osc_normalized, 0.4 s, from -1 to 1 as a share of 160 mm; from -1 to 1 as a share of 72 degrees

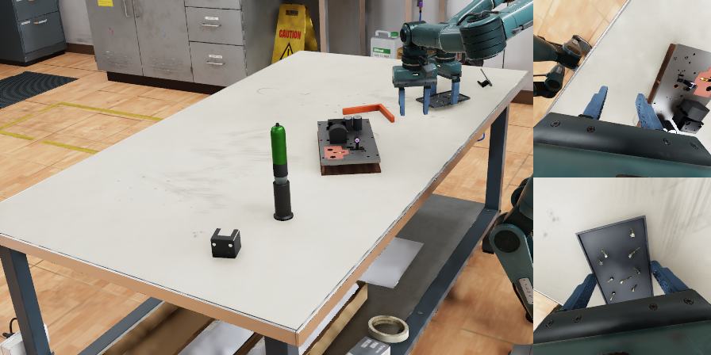R 428 -108 28, 0 0 -100, 84 -54 0, 96. L 368 328 132, -1 0 -100, 87 49 -1, 50. Base. Camera -250 2011 776, 50 -76 -42, -85 -52 -7

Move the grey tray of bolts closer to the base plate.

[-0.003, 0.005, -0.052, 0.000, 0.000, 0.000, -0.56, 0.000, 0.000, 0.000, 0.000, 0.000, 0.000, 0.09, 0.000, 0.000, 0.000]
